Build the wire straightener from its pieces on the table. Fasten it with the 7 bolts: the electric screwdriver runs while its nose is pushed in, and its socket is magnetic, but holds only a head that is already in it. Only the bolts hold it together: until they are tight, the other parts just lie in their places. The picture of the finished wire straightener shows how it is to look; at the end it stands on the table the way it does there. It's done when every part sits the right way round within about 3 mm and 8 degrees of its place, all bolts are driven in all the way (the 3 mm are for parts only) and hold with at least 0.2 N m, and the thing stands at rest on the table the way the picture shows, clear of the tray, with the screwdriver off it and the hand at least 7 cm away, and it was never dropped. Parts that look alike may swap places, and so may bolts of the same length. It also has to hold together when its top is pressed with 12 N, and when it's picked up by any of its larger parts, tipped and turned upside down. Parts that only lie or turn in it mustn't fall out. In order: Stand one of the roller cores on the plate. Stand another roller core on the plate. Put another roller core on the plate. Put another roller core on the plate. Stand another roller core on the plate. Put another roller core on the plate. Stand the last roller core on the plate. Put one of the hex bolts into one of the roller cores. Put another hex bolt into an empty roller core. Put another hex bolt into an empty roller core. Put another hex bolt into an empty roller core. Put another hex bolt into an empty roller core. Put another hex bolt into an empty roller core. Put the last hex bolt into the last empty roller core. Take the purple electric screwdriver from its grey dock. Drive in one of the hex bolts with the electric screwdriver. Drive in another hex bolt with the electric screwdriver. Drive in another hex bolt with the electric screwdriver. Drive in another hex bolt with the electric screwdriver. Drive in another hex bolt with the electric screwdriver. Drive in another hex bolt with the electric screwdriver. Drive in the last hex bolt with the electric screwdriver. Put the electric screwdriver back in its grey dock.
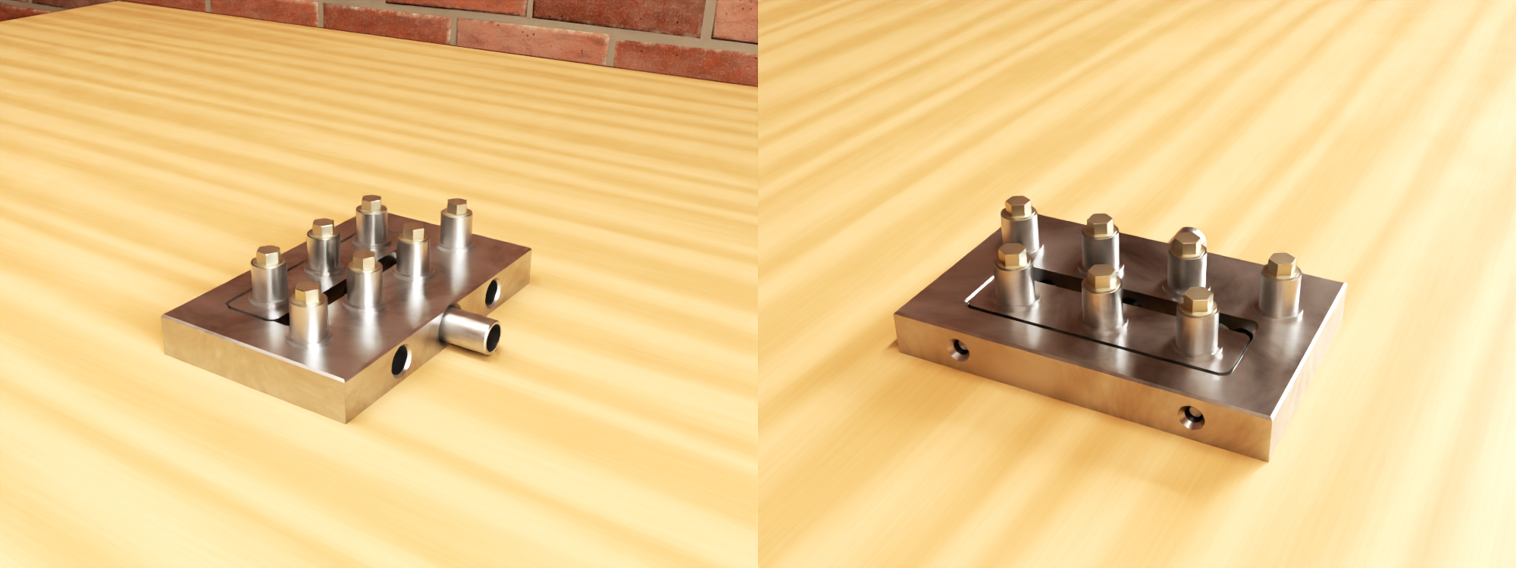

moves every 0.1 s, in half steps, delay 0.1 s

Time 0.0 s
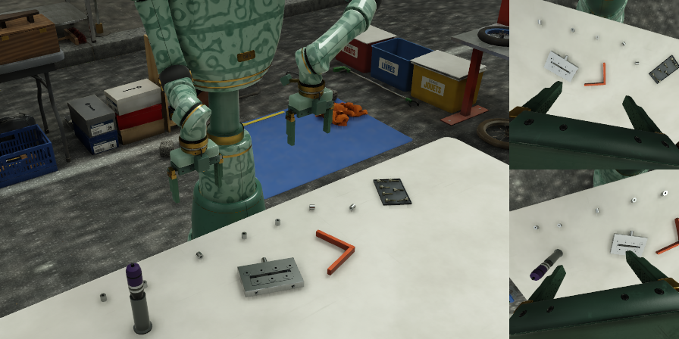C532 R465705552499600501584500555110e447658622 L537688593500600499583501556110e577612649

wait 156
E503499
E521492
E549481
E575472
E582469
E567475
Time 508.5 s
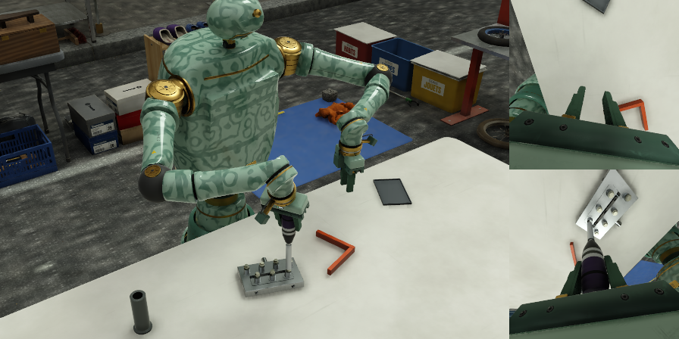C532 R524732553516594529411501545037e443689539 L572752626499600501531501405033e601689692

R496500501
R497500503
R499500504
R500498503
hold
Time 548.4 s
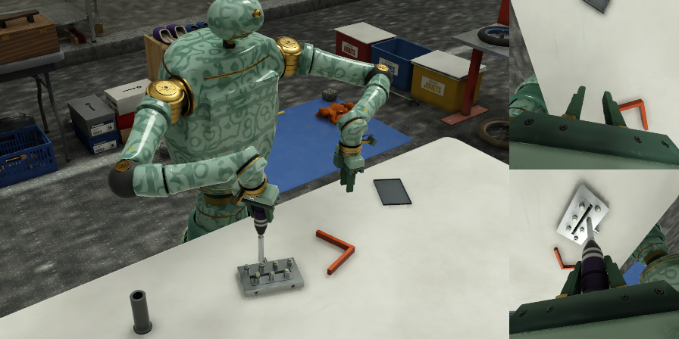C532 R506730558514594530411500545037e425686540 L572752626499600501531501405033e601689692

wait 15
R500500500
R503506500
R503508500
R501506501
R499504501
R499504501
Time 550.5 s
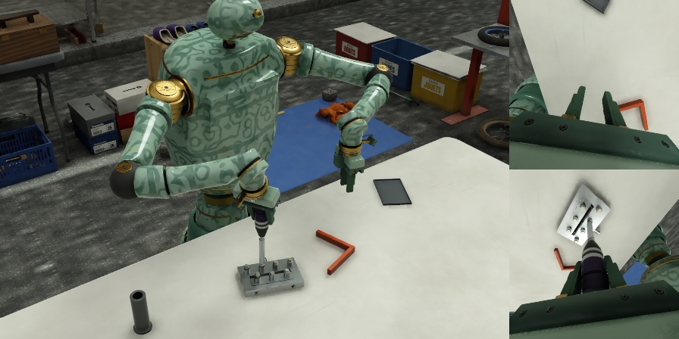C532 R507732558514594530411500545037e426687540 L572752626499600501531501405033e601689692

R499504501
R497504500
hold
R500500500
hold
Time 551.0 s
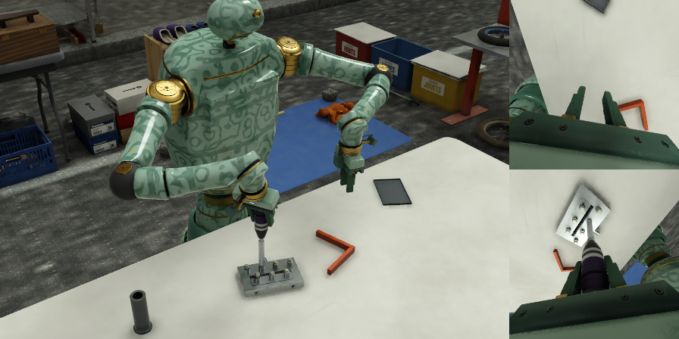C532 R506733558514594530411499545037e426688540 L572752626499600501531501405033e601689692

R500502503
hold
hold
R500502500
hold
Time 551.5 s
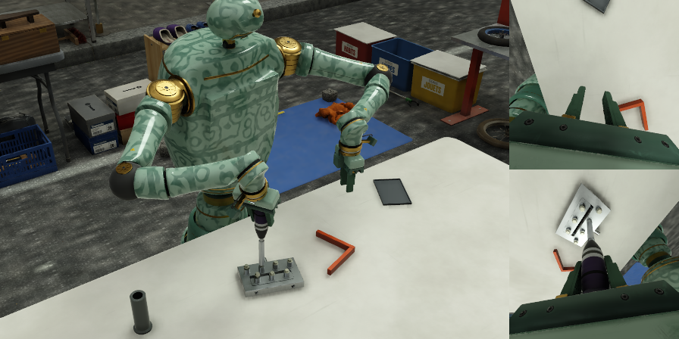C532 R506733558514595529411499545037e426688540 L572752626499600501531501405033e601689692

hold
R499504501
R496506501
R496506501
R497508500
hold
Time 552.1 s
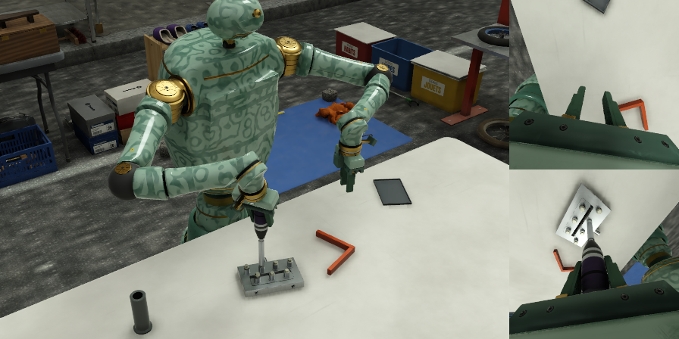C532 R506733558515595529411500545037e425688540 L572752626499600501531501405033e601689692

R499508501
hold
R499508504
hold
R500508500
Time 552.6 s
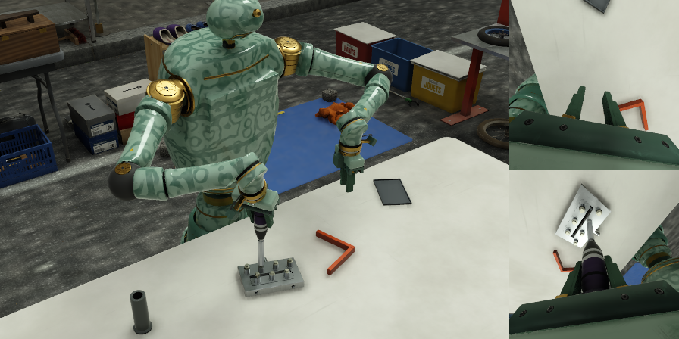C532 R506734558514595529411499545037e425688540 L572752626499600501531501405033e601689692

hold
R497510500
hold
hold
R500508500
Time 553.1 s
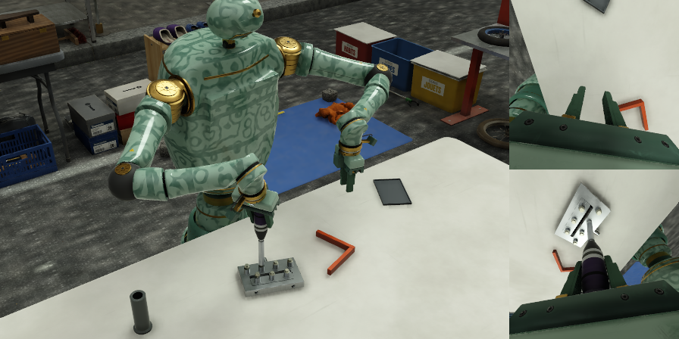C532 R506734559515594530411500545037e425688540 L572752626499600501531501405033e601689692

hold
R499508499
R497510500
hold
hold
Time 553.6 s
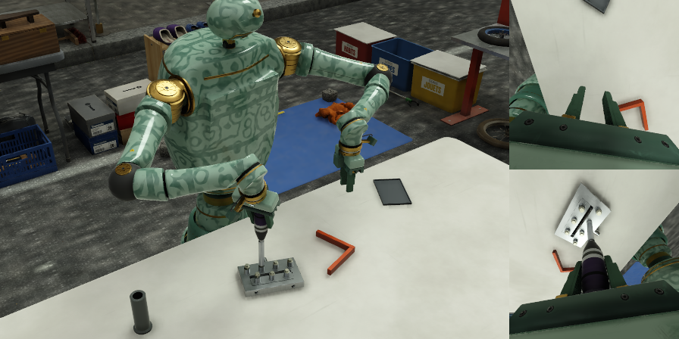C532 R506735559515594530411500545037e425689540 L572752626499600501531501405033e601689692

hold
R500508500
R500510500
hold
hold
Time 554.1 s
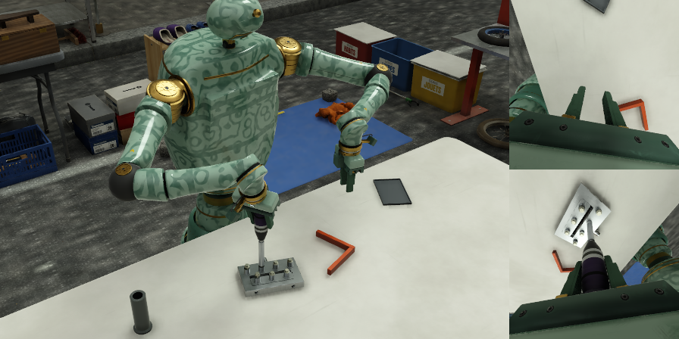C532 R506735559514594530411500545037e425689540 L572752626499600501531501405033e601689692

hold
hold
R497508500
hold
R499508499
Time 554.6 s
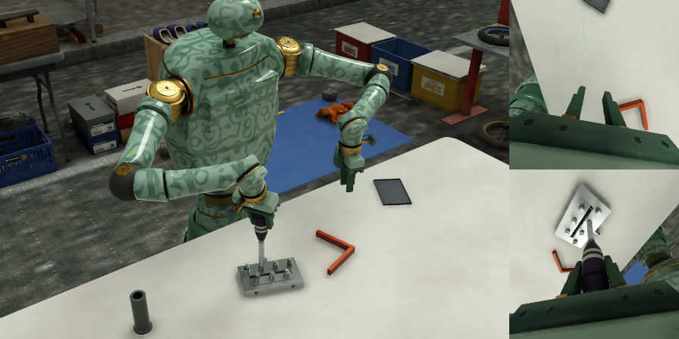C532 R506735559515594530411500545037e425689540 L572752626499600501531501405033e601689692

hold
hold
hold
hold
hold
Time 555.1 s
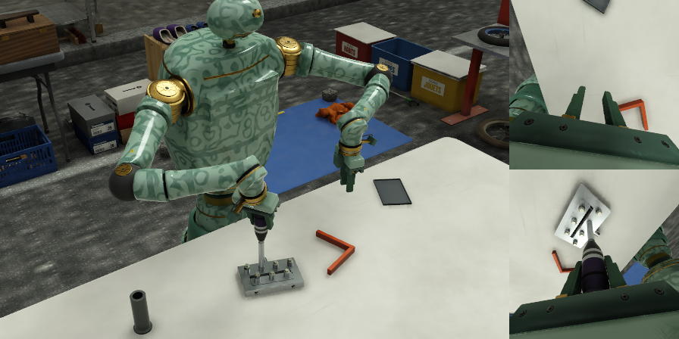C532 R506735559514594530410500544037e425689540 L572752626499600501531501405033e601689692

hold
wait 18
R499508501
hold
R500510500
hold
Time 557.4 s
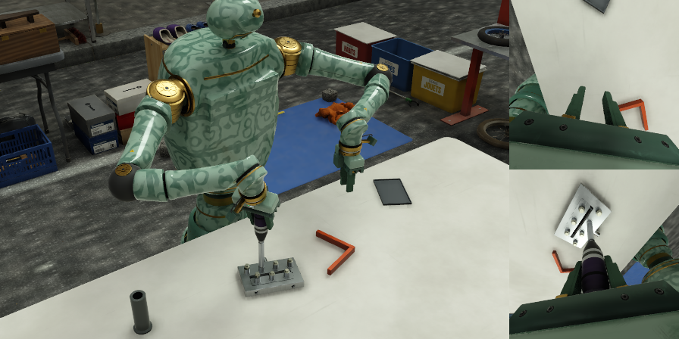C532 R506736559515594530411500545037e425689540 L572752626499600501531501405033e601689692

hold
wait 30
R497508500
R497504500
R497498500
R499496501
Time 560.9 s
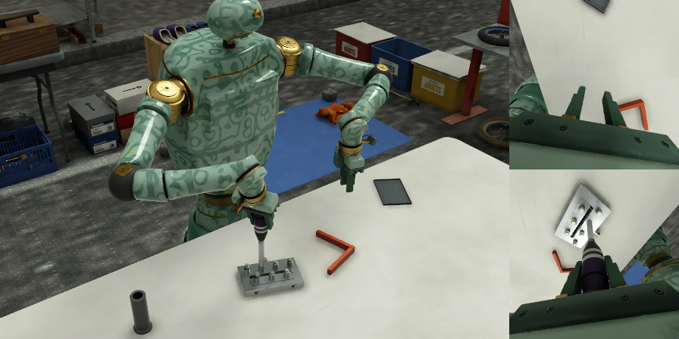C532 R506735559515594530411500545037e425689540 L572752626499600501531501405033e601689692

R499496501
hold
R500498500
hold
hold
R499498501
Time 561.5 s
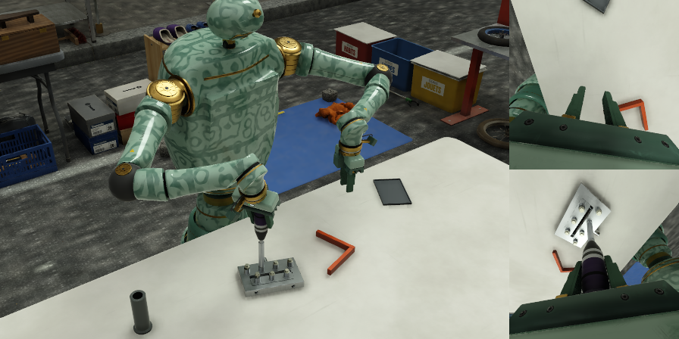C532 R506735559514594530411500545037e425689540 L572752626499600501531501405033e601689692

hold
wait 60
R499500501
R500504500
R500506500
R499508501
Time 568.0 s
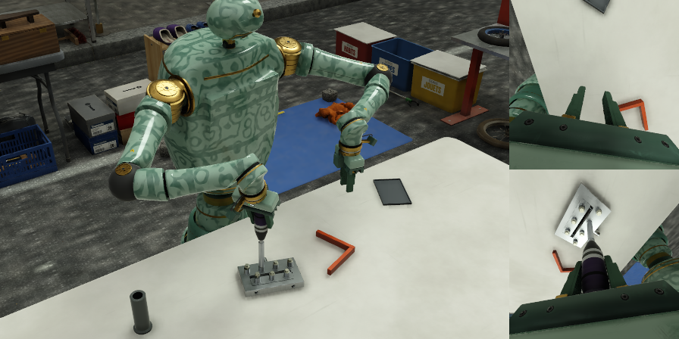C532 R506735559514594530411500545037e425689540 L572752626499600501531501405033e601689692

R497508500
hold
R500508500
hold
hold
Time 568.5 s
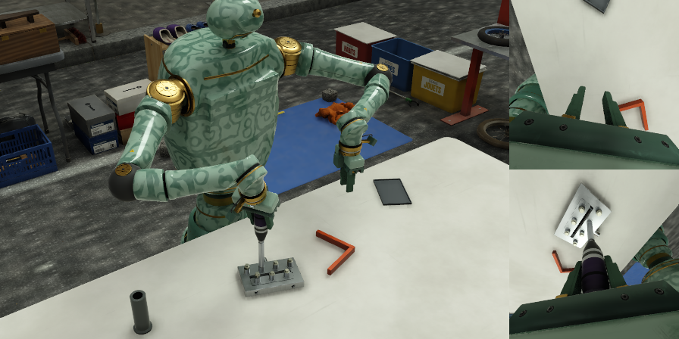C532 R506736559514594530411500545037e425689540 L572752626499600501531501405033e601689692

R499508501
R499510501499500501500
hold
hold
hold
hold
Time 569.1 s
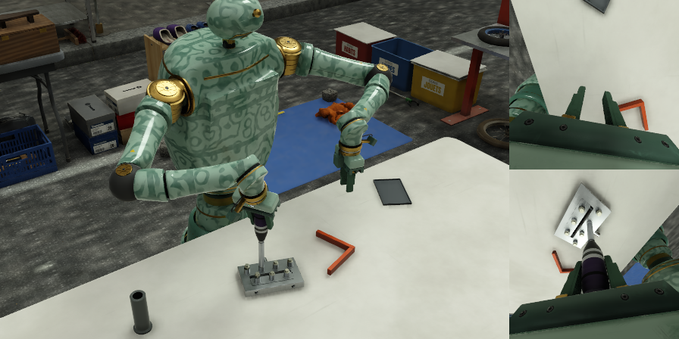C532 R506736559514595529410500545037e425689540 L572752626499600501531501405033e601689692

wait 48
R499508499
R499502499
R499494499
R497486500
R497478494
